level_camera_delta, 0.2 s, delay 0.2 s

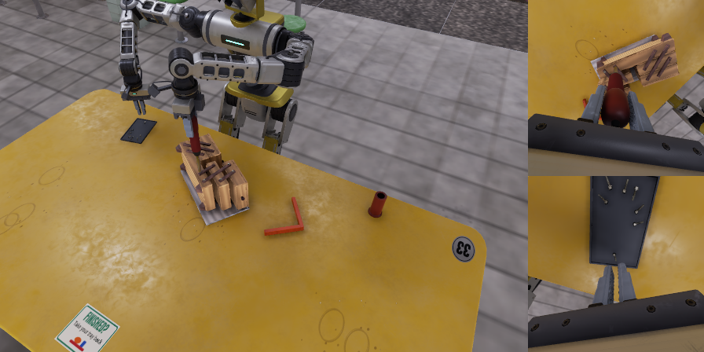R -523 946 1264, 0 100 0, -100 0 -10, 9. L -209 679 826, -1 100 -1, 14 1 99, 34. Base. Camera 1008, 0 73 68, 100 0 0

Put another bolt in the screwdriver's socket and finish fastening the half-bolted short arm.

R500530498500499500501 L500510500500500501466 B500500500
